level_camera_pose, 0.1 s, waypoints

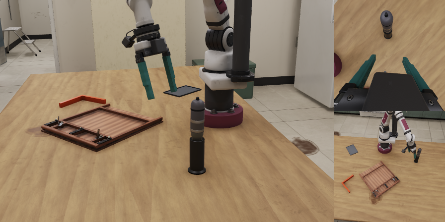R -19 291 1008, 22 95 -20, -72 2 -69, 72. Camera 1254, -1 33 95, 100 2 0
R495573502522595480428502431072

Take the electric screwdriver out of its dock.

R512573489526595481439501421072
